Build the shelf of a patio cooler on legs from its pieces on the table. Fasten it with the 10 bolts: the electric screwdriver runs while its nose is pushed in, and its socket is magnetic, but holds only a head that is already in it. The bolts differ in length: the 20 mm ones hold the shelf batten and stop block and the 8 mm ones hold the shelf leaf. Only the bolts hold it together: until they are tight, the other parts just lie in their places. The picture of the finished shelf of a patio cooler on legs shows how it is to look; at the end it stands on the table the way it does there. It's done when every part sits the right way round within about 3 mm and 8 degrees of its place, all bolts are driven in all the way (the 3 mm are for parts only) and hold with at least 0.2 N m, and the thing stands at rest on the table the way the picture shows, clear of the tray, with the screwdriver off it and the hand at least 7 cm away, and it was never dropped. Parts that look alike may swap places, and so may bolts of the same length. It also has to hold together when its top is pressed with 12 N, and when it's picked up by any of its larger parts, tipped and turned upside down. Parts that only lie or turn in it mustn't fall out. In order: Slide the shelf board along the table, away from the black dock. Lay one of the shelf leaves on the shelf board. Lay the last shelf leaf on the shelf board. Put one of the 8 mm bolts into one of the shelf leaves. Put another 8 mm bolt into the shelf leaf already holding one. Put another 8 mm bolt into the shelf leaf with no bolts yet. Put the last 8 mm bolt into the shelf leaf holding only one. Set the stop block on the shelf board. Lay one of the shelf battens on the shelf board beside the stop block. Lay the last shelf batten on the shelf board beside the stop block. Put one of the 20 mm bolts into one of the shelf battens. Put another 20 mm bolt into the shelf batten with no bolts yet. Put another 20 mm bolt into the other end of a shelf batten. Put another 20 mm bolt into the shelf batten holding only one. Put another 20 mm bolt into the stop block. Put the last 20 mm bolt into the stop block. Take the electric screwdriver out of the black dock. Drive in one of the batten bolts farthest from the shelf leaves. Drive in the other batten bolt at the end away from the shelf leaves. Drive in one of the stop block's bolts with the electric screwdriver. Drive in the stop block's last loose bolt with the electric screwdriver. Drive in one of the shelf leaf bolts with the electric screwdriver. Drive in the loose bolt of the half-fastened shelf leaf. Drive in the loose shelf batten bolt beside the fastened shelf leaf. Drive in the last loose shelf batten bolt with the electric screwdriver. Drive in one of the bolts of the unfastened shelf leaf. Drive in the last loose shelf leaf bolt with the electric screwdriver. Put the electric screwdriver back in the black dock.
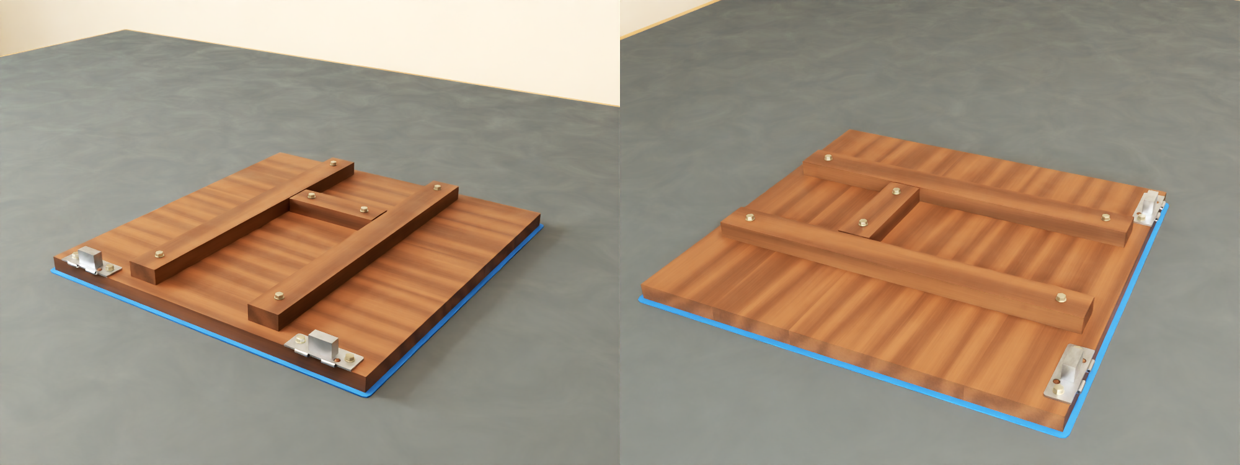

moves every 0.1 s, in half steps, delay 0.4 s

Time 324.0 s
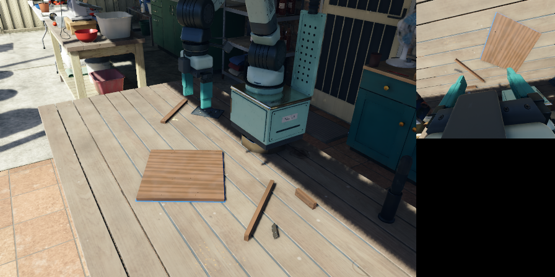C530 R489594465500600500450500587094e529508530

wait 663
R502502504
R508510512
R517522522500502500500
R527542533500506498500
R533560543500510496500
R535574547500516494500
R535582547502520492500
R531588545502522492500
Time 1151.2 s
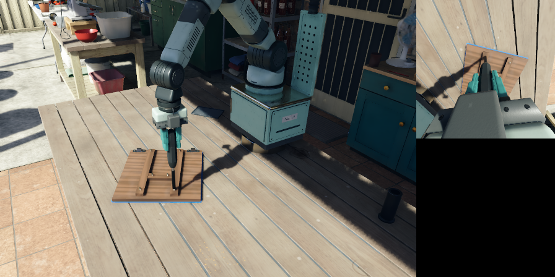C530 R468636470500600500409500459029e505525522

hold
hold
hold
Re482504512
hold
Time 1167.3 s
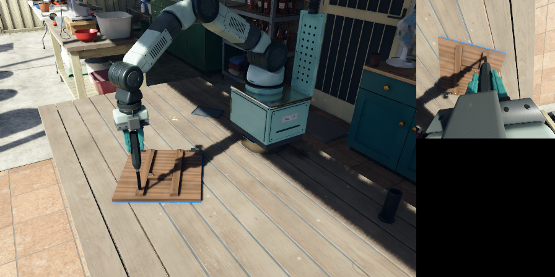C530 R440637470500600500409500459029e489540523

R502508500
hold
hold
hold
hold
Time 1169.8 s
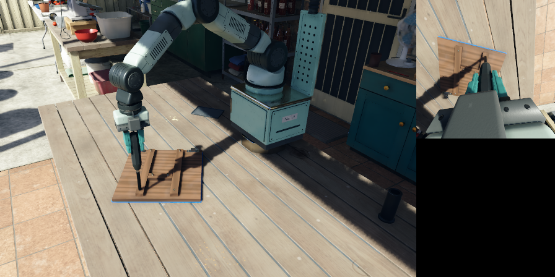C530 R440638470500600500409500459029e489541523

hold
hold
hold
hold
hold
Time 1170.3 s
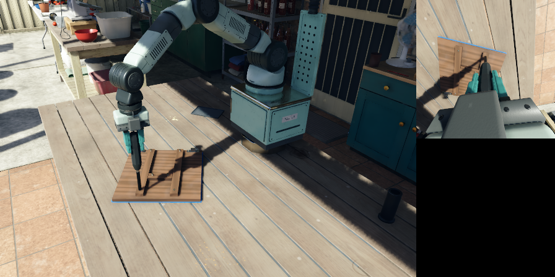C530 R440638470500600500409500459029e489541523

hold
hold
hold
hold
R500508500
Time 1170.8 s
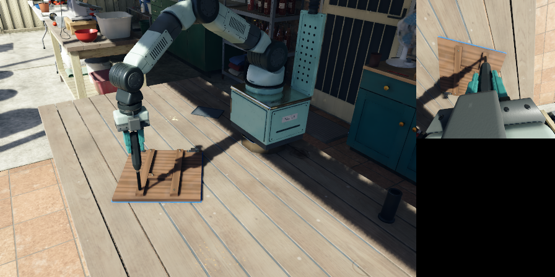C530 R440638470500600500409500459029e489541523

hold
hold
R502508500
hold
hold
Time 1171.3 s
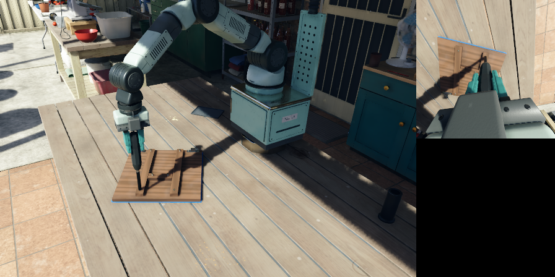C530 R440638470500600500409500459029e489541523

hold
hold
hold
hold
hold
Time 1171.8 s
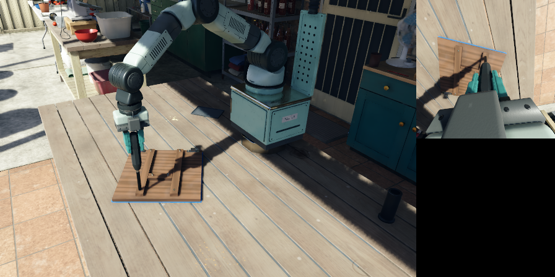C530 R440638470500600500409500459029e489541523

hold
hold
hold
hold
hold
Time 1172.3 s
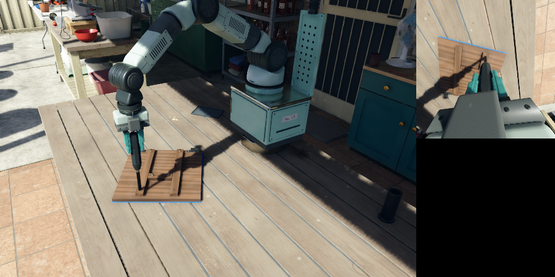C530 R440638470500600500409500459029e489541523

hold
hold
hold
hold
hold
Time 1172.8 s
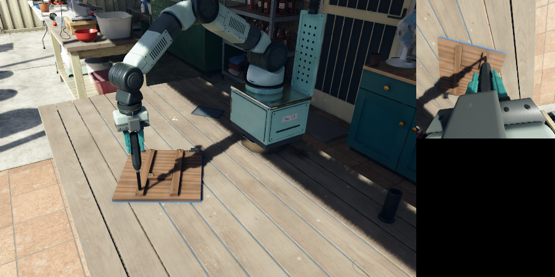C530 R440638470500600500409500459029e489541523

hold
hold
hold
hold
hold
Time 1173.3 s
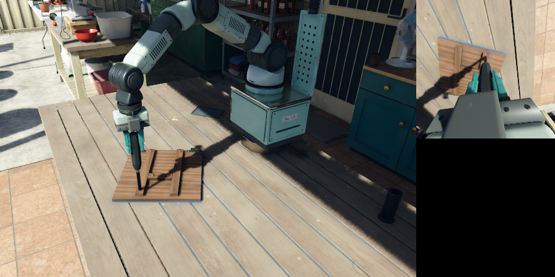C530 R440638470500600500409500459029e489541523

hold
hold
hold
hold
hold
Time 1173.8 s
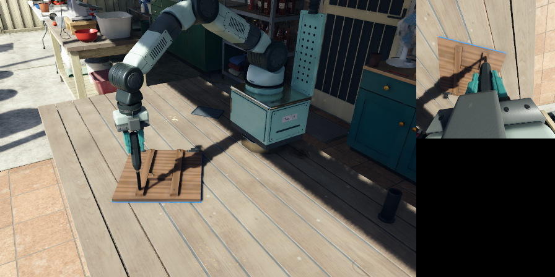C530 R440638470500600500409500459029e489541523

hold
hold
hold
hold
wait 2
R502502500
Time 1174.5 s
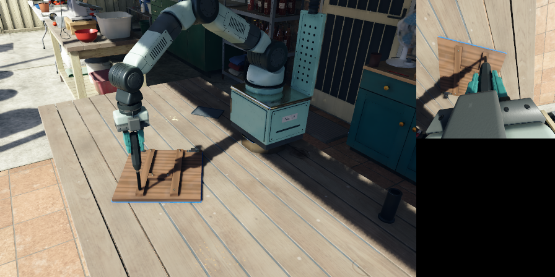C530 R440638470500600500409500459029e489541523

R502486498
R508474504
R522470519
R537472539
R555478557
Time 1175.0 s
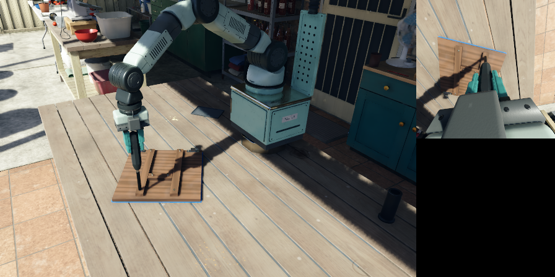C530 R440637470500600500409500459029e489541523

R568484566
R568488568
R557494561
R541504543
R527512525
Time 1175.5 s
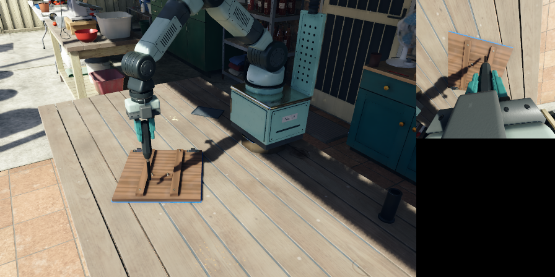C530 R451631481500600499409499459029e497526531

R510512510
R502510502
R500508500
R500506502
hold
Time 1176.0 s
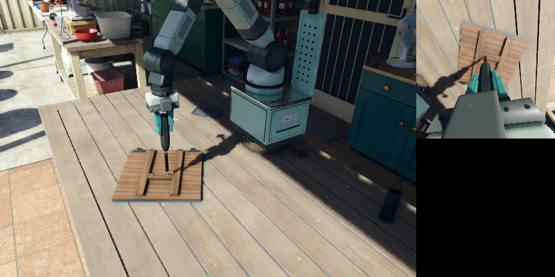C530 R461633491500600499409500459029e501520536

hold
hold
hold
hold
hold
hold
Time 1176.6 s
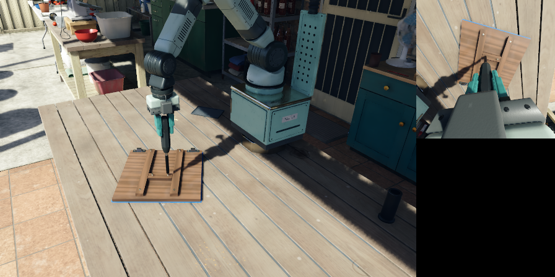C530 R461634491500600499409500459029e501520536

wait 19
R500500498
R500502498
R500504498
R500502500
R500504500
R500506500
R500508500
R500508500
hold
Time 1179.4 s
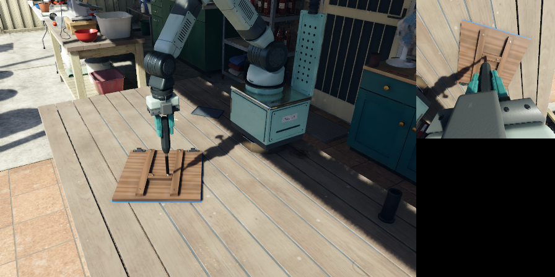C530 R461635491500600500409500459029e501521536

hold
R500508500
hold
R500508500
R500508500
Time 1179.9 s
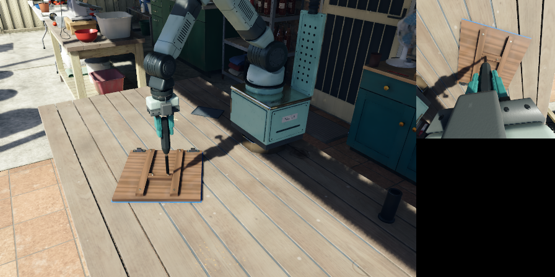C530 R461635491500600500409500459029e500521535

R500508500
hold
hold
hold
R500508500
